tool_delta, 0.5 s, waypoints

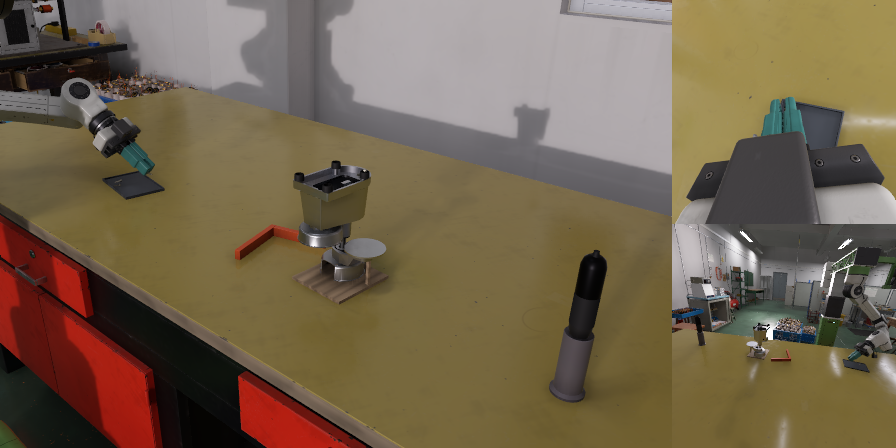R -439 528 1422, 71 65 -26, -46 15 -88, 6. Base. Camera 1346, 1 43 90, 100 -2 0

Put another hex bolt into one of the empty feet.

R605535551488497565494 B500500500
